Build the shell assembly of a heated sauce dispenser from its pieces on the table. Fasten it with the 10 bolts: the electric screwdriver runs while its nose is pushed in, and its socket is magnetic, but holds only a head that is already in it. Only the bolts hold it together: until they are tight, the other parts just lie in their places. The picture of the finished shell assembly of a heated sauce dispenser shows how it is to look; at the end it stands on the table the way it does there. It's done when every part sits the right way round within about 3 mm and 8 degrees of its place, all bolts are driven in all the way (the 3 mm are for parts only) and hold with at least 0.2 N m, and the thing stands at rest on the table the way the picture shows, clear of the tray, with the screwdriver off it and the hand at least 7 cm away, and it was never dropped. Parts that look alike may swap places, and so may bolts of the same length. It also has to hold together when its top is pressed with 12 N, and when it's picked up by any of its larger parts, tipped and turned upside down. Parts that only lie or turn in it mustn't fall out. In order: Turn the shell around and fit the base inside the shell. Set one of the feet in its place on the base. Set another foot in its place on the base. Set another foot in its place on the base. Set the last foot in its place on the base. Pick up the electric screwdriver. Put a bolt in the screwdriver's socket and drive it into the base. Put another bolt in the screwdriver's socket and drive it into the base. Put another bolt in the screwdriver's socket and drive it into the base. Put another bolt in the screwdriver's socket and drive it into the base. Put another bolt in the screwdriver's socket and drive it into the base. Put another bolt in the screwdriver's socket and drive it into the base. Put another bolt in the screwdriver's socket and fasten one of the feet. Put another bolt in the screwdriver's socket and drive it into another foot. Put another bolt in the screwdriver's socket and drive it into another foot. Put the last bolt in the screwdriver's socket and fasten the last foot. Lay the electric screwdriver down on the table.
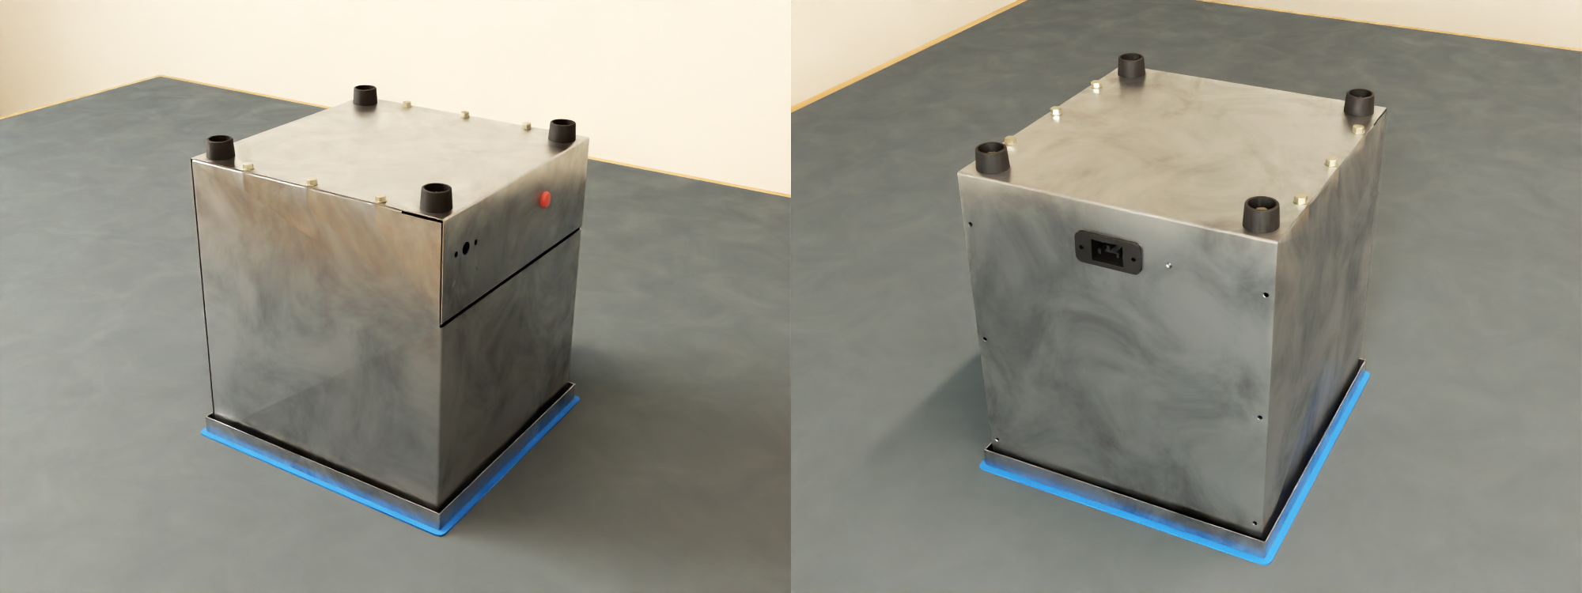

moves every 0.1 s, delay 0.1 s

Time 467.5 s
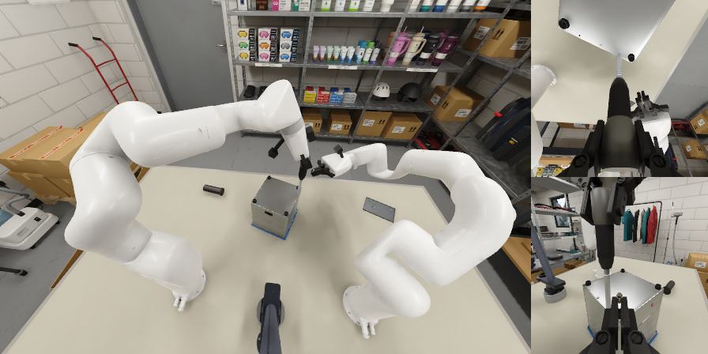C547 R551634385409503459459500591002e629588317 L536608372542591501497500600034e432560298

L500504499
L501504500
hold
L501504501500500500500
L499503501
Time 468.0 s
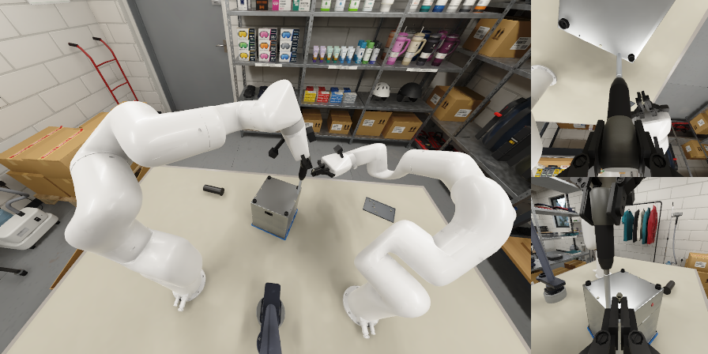C547 R551634385409503459459500591002e629588317 L536608371542591501497500600034e432560298

hold
L498503501
L499504500
L499505500
L500505500
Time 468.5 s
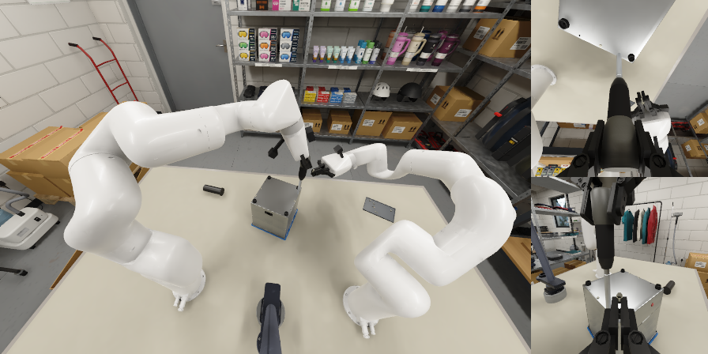C547 R551634385409503459459500591002e629588317 L536608371543590502497500600034e432560298

L500506501
L500506501
hold
hold
hold
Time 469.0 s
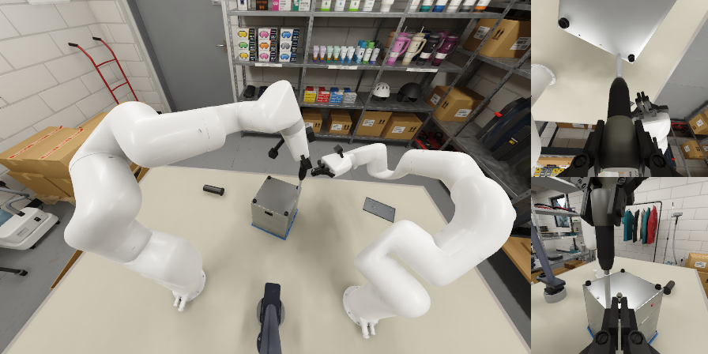C547 R551634385409503459459500591002e629588317 L536608372542591502496500600034e432560298

hold
hold
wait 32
L500503500
L500501500
L499498500
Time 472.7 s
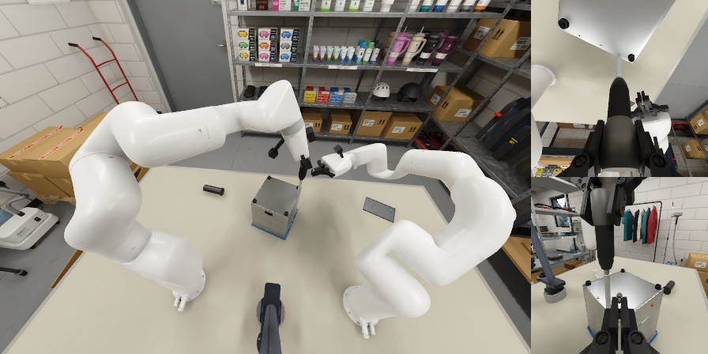C547 R551634385409503459459500591002e629588317 L536608371542591502497500600034e432560298

R496500498 L498493500
R490501495 L497486500
R479502491 L493474500
R471503488e495494497 L487468499
R461503483 L478468498
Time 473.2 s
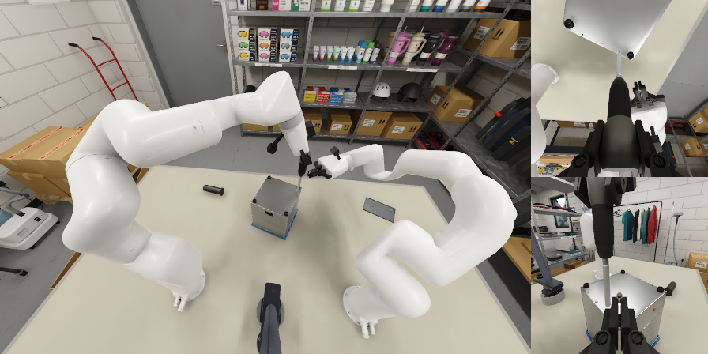C547 R546635383409503459459500591002e628586317 L534601371542591502497500600034e431560297

R457504481 L472466496
R455504480 L470468496
R458505480 L470473497
R466505484 L476481497
R473503488 L483486498
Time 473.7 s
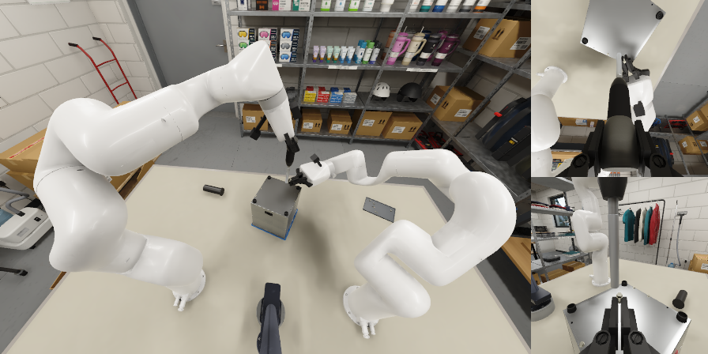C547 R524637373409503459459500591002e623582316 L520586369543590502496500600034e429560290

R482501492 L491493499
R489501495
R495501498
hold
R500500500
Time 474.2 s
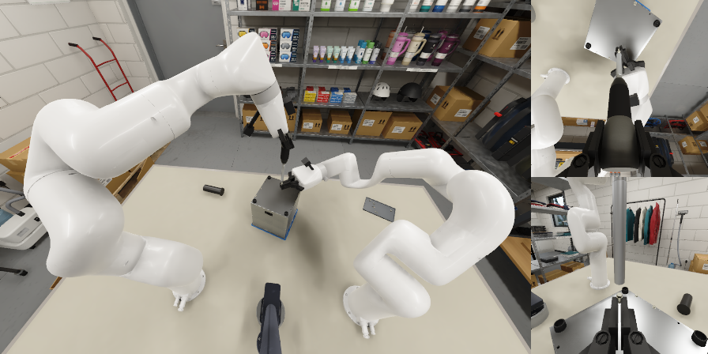C547 R517638370409503459459500591002e621581317 L517584369542591502497500600034e428560288

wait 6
R500500500500500500508 L500501499
L499503498
L499505497
L499505497
L499506498
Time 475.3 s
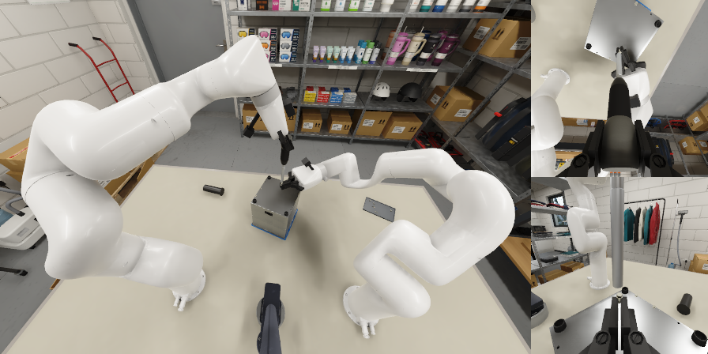C547 R517638370409503459459500591002e621581317 L516585368542591502497500600034e428560287

L500505499
L500505500
L500506500
L500504499
hold
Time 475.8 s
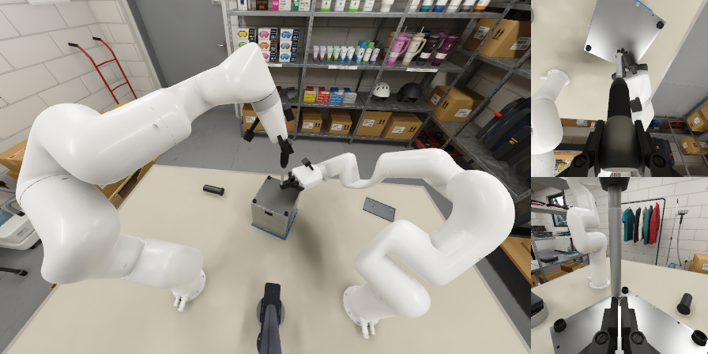C547 R517638370409504460460500591002e621581317 L516588368542591502497500600034e427560285

L499500500
L500495500
L500493502
L500493504
L500496504
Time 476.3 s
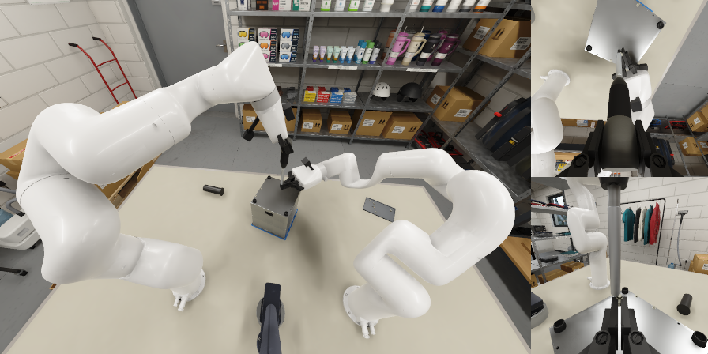C547 R517638370409503459459500591002e621581317 L516587368542591501497500600034e427560286

R500500500
hold
hold
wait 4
L500501500
L500503500
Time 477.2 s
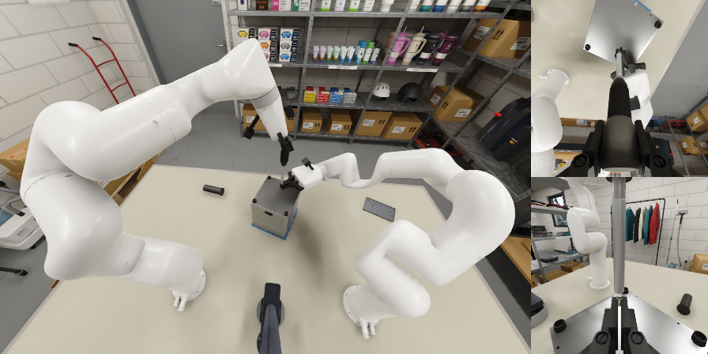C547 R517638370409503459459500591002e621581317 L516586369542591502497500600034e428560287

L500506500
L500507500
L500507500
L500508500
hold
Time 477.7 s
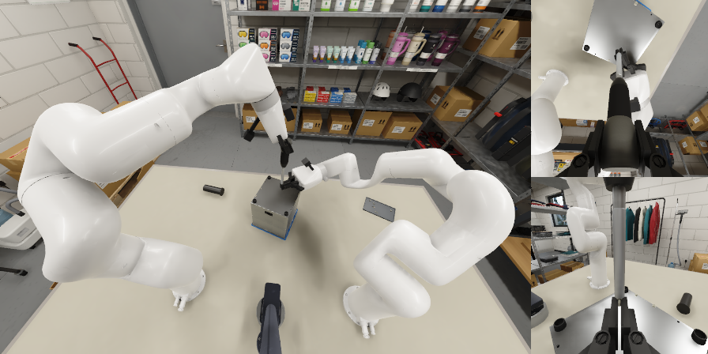C547 R517638370409504460460500591002e621581317 L516588369543590502497499600034e427560286

hold
hold
hold
R500498500 L500501500
L500500500
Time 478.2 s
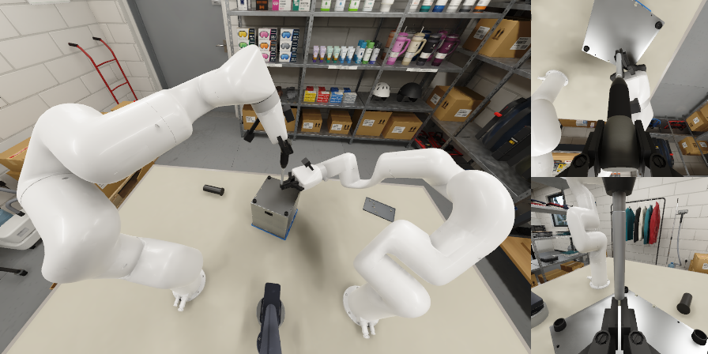C547 R517638370409504459459500591002e621581317 L516589369542591502497499600034e427560286

L500500501
hold
hold
L500502500
hold
hold
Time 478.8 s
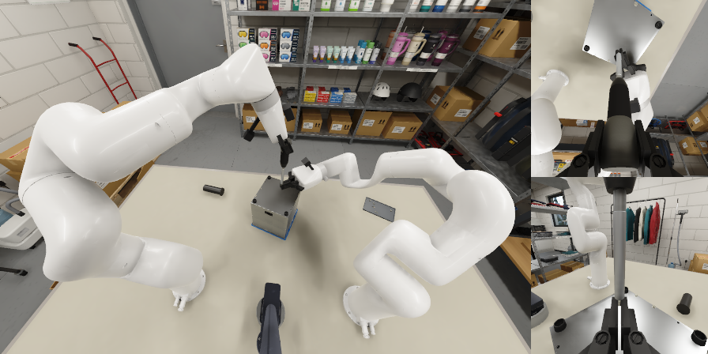C547 R517638370409504459459500591002e621581317 L516588369543591502497500600034e428560286

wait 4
R500499500500500501510 L500501500
L500499500
L500498500
hold
hold
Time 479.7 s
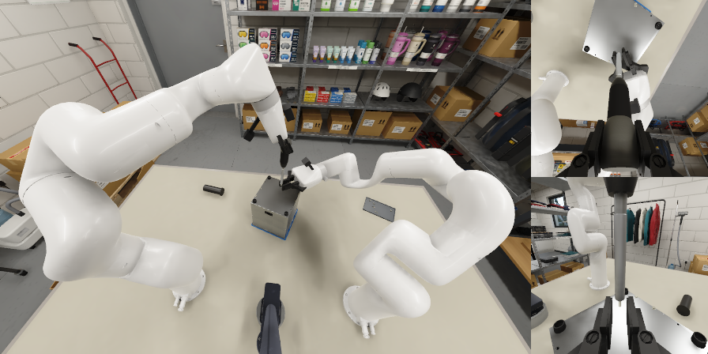C547 R517638370409503459459500591016e621581317 L516588369542591501497500600034e428560286

hold
R502501501
R506500503
R513499506500500499500 L499499501
R523498510499500499500 L496501504
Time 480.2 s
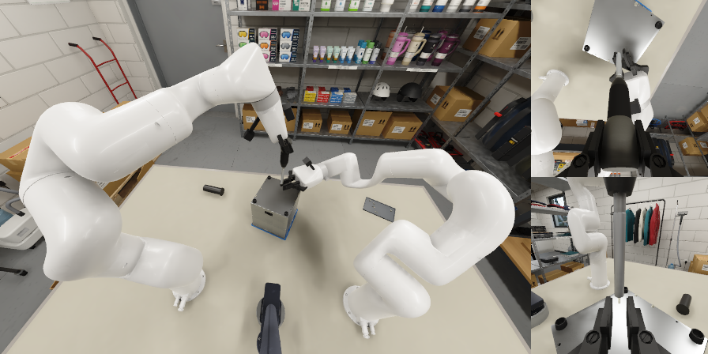C547 R519638371409503459459500591016e621581317 L516588369542591502497500600034e428560286

R531498513498500498500 L492504510
R539499516494501494500 L486508517
R541499516488502490493 L481511522
R541500516481504484500 L476514527
R539502515476505479500 L475516529
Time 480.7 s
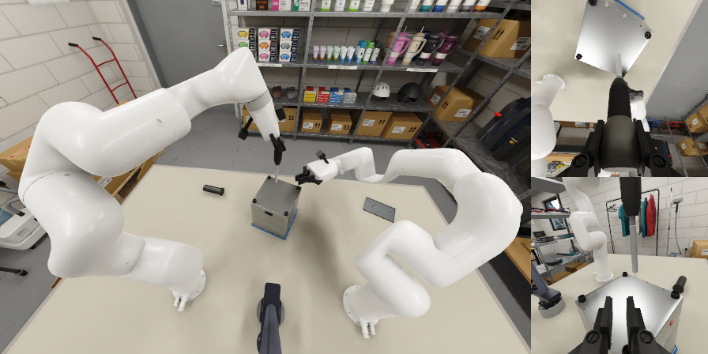C547 R537637378408508461463516591016e624581314 L510592377542591502497500600034e427560288

R536504512472507475500 L477516527
R537507509469510473500 L481514523
R535509506469512473500 L487511515
R535512505469514473500 L492508509
R534515504470515474500
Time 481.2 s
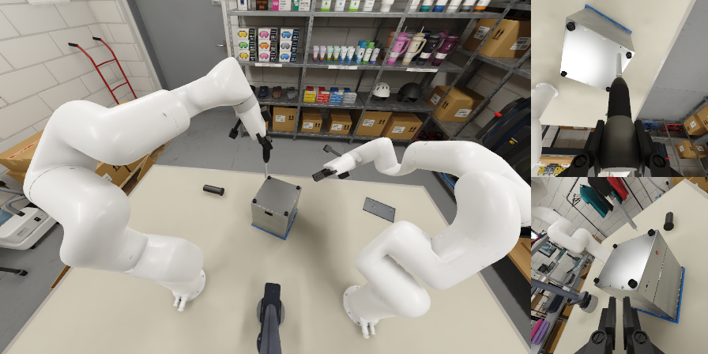C547 R556640383411532467498570571008e618574309 L500600388542591501497500600034e427560292

R535516503470518474500 L499500501
R535517501471520474500
R533517500473522475500
R535518501473524475500
R535517502473526476500
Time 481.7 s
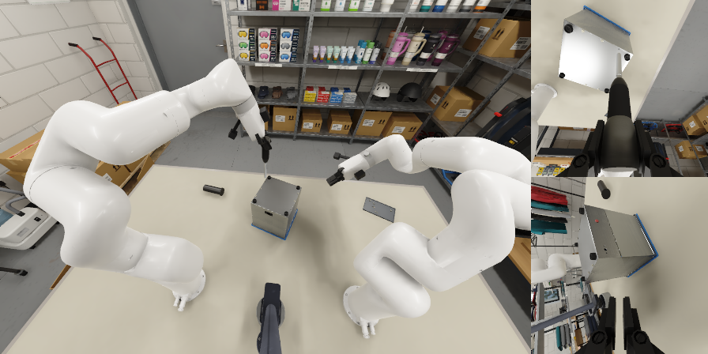C547 R574649384421555474551584520008e612570306 L500600388542591502497500600034e427560292

R534517501475527477500
R534517500477529478500
R535517501478531478500
R535517502479532480500
R534517502480533480500
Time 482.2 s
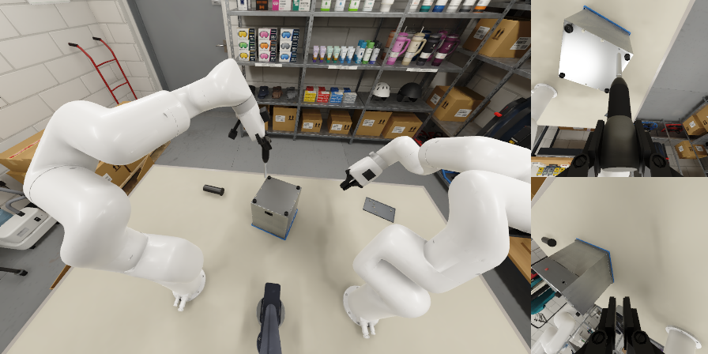C547 R592658385435574483572552455008e607567302 L500600388542591502497500600034e427560292

R534517500481535481500
R534516501484536482500
R535517501485537483500
R535517502487538483500
R534516502489539484500
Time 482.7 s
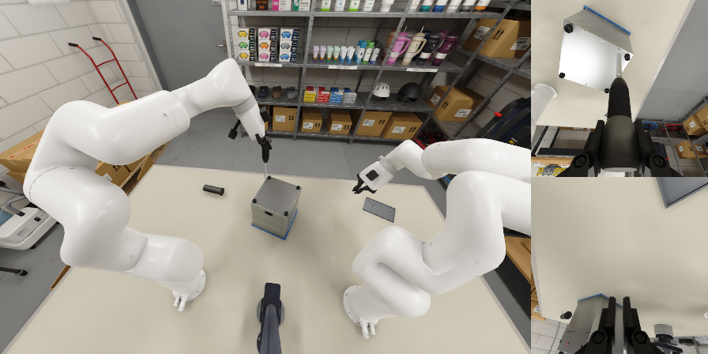C547 R610667386454588493535511407008e604565300 L500600388542591502497500600034e427560292

R534516501491540485500
R535516501492541486500
R534517501494541487500
R534519502496540488500
R531523501498535490500
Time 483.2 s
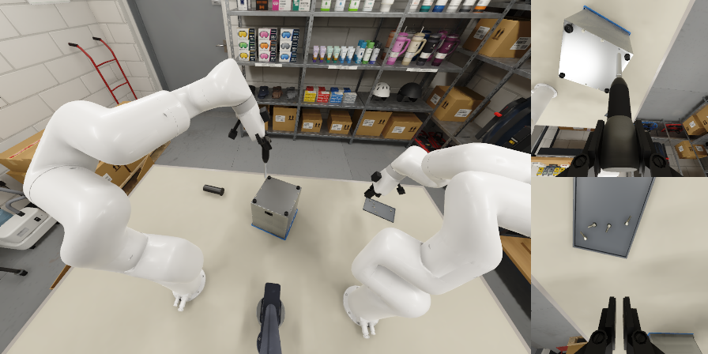C547 R628675387477597505465496407008e602565299 L500600388542591502497500600034e427560292

R528527501499529492500
R522529500499521495500e513507511
R516528501500513497500
R509522500500506498500
R504514501
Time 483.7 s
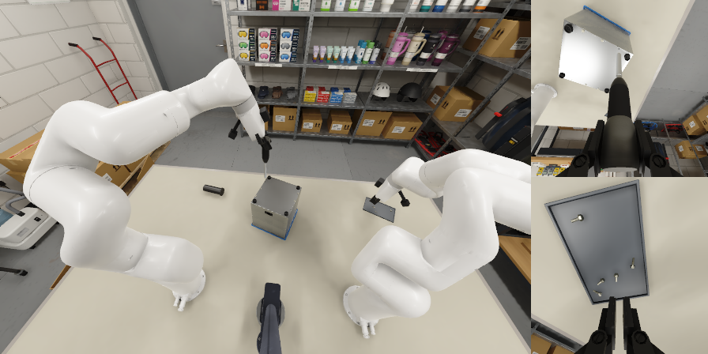C547 R640689387489599509431499428008e607568304 L500600388542591502497500600034e427560292

R501507500
hold
R500500500
hold
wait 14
R500502500500500499500 L499501500
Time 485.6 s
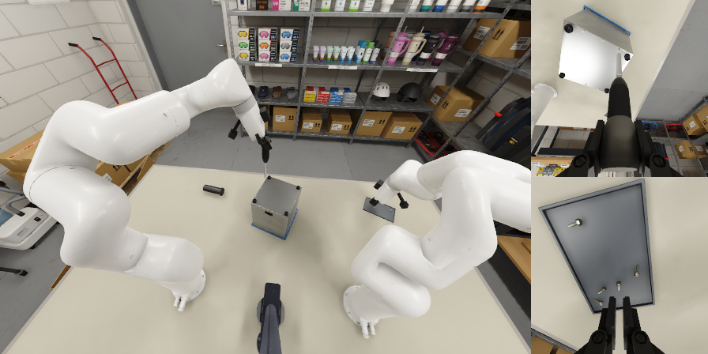C547 R641691387490599509430500428008e608569306 L500600388542591502497500600034e427560292

R500504500499500499500 L499504500
R499507500497500498500 L499507500
R501508501497500496500 L499508500
R500509502497499496500 L500506500
R501509501497500497500 L500504500
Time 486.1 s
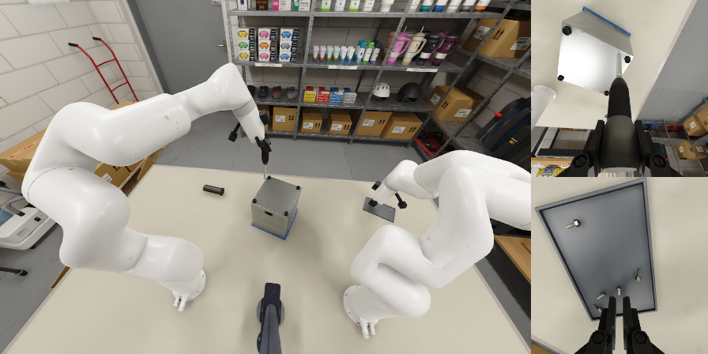C547 R641694387494600506431500428008e609570308 L499603389542591502497500600034e427560292

R500507500 L500502500
R499505501 L500502500
R500504499 L499501500
L499501500
L499500500
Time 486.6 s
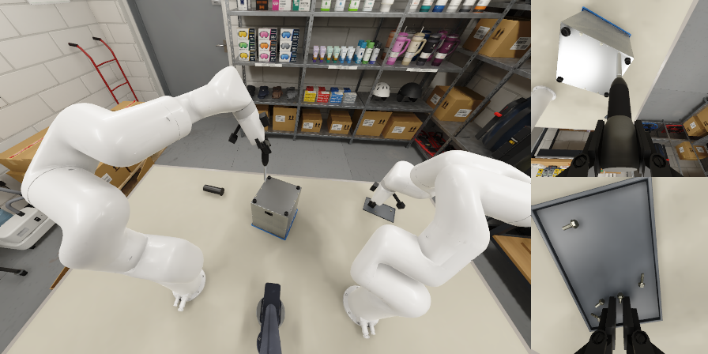C547 R641697387496600504430500428008e609571311 L499605388542591501497500600034e427560292

L500500499
L501499499
L502499500
L501499502
hold
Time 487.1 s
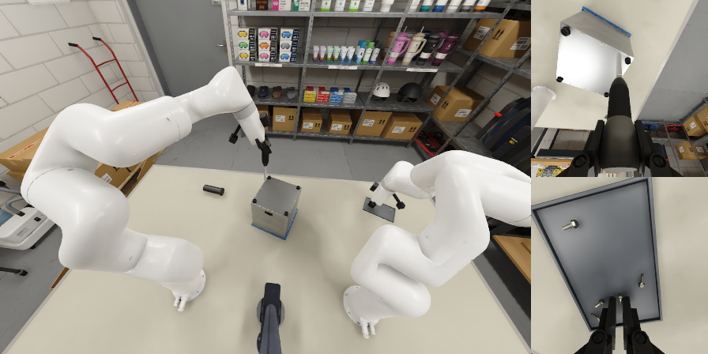C547 R641697387496600504430500428008e609571311 L500605388542591502497500600034e427560292

L499499501
L499499499
L499500499
hold
R500502500500500500497 L500501500
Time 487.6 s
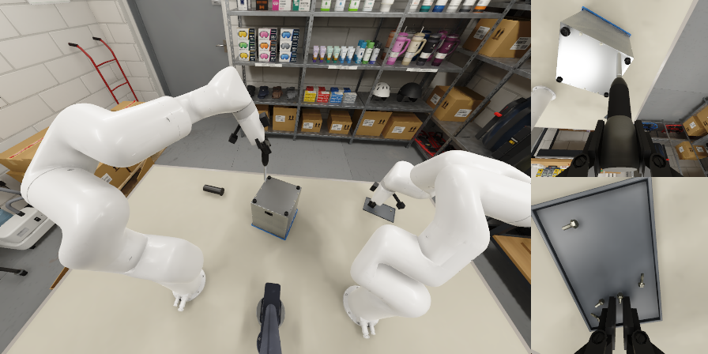C547 R641697387496600504430500428008e609571311 L499605389542591502497500600034e427560292

hold
hold
R500501500500500500504
R500501500
hold
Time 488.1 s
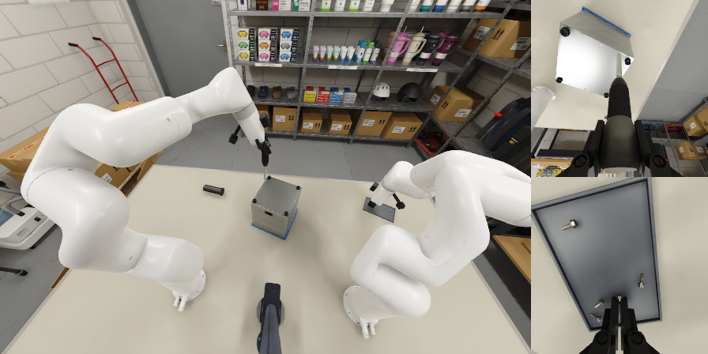C547 R641697387496600504430500428003e609571311 L499605388542591502497500600034e427560292

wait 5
R500502500500500500495
L500500500
L500501500
L500502500
R500501500500500500494 L500503500
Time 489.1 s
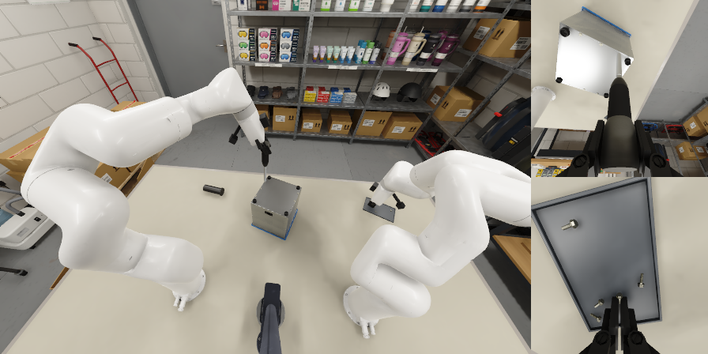C547 R641697387496600504430500428002e609571311 L499606389542591502497500600034e427560292

R500499500
L499500500
hold
R501501501500500500506
R501499501 L500499499
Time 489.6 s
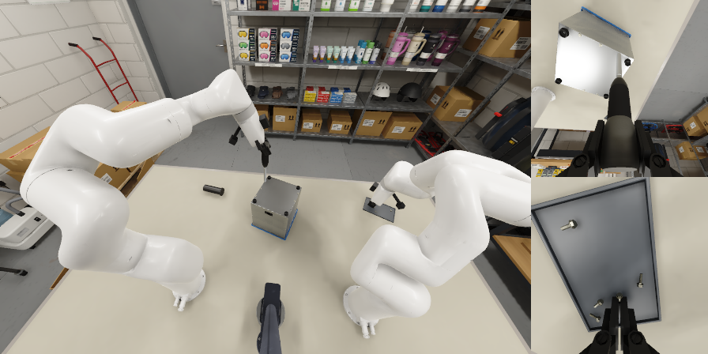C547 R641697387496600503430500428002e609571311 L499606389543590502497500600034e427560291

R500497500 L501499499
R500492500 L502499500
R500489500 L502500502
R500486500 L500500502
R500487500 L499499501
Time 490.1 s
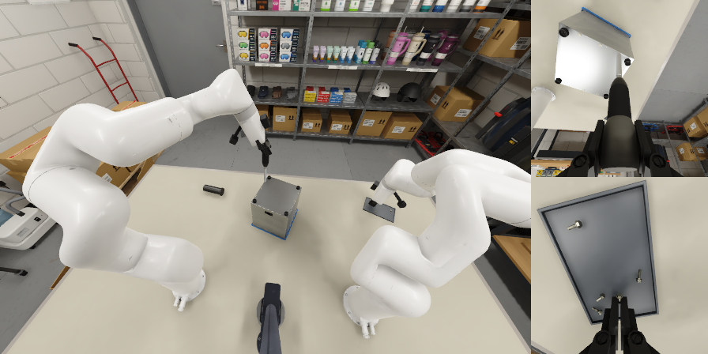C547 R641694387496600503430500428002e608570309 L500606389542591501497500600034e427560292

R500489500 L498499500
R500493501 L498499499
hold
R500499500 L500500499
L501500500
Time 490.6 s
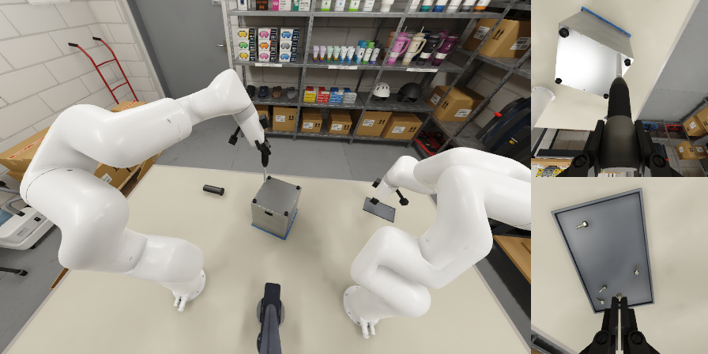C547 R641690387496600503430500428002e606569307 L499606389543590502497500600034e427560291

hold
hold
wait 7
R500498500500499500500 L500500500
R499494500500497501500 L500501500
R498487500500493502500 L500503500
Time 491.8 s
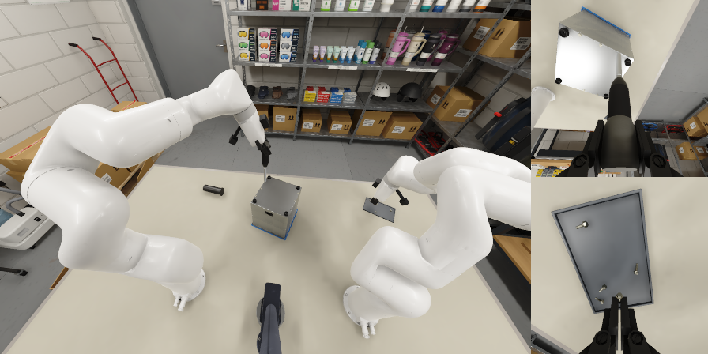C547 R641689387496600503431500427002e606569307 L499606389542591502497500600034e427560292

R495479500500485505500 L500504500
R491473501499477507500 L500505500
R486472501499468511500 L500506500
R479473501500461513500 L500507500
R476474501503459515500
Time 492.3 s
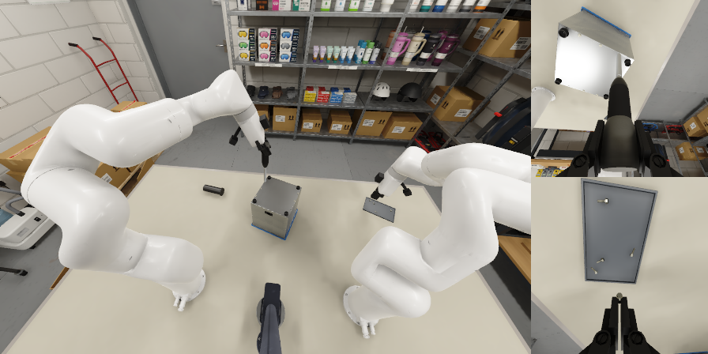C547 R636678387484599499464493407002e605567304 L499607389542591502497500600034e427560292

R470476502505457517500
R468480501506457518500
R465482501508457519500e512506504
R466482502510460520500
R467482502512460521500 L500506500
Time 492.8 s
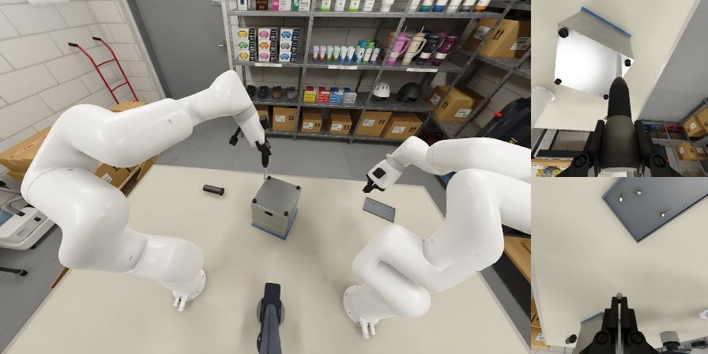C547 R620666388460591488539505408002e608568304 L499607389542591501497500600034e427560292

R466482502514461522500
R465482501516462523500
R467482502518465524500
R466482502520466525500
R467481502521468525500
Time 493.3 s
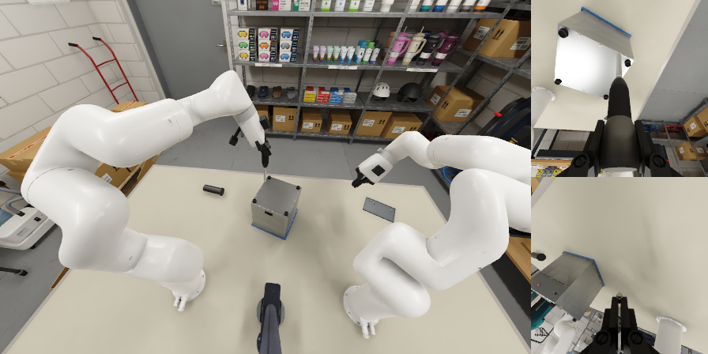C547 R603657389439576478576549458002e613571307 L499607389542591501497500600034e427560292

R467481501523469525500
R467481501525471526500
R467481501526473527500
R467481502527475528500e518513506
R467481502528476528500 L500506500
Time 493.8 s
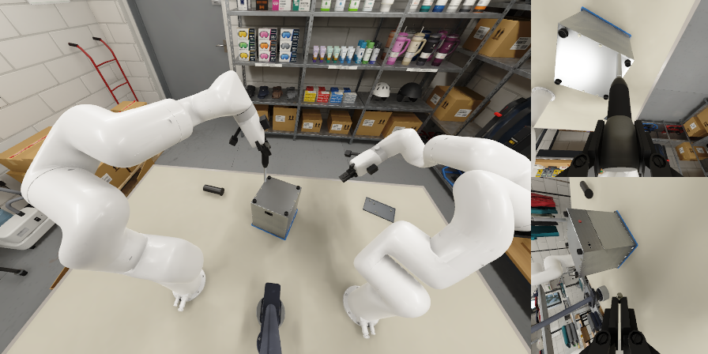C547 R586647389422555470550583524002e619575310 L499607389542591501497500600034e427560292

R468482501529479528500
R466481501530481529500
R467484500530484530500
R466485499532486530500
R465488496533488530500 L500506500
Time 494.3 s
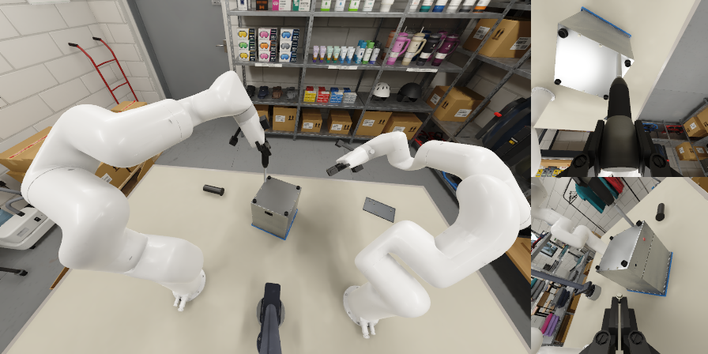C547 R569638390412530463491566575002e627583313 L499608389542591501497500600034e427560292

R466491493532491529500
R470496491529493528500
R475497492525495524500e516520503
R482499493518497517500
R489500496512499510500
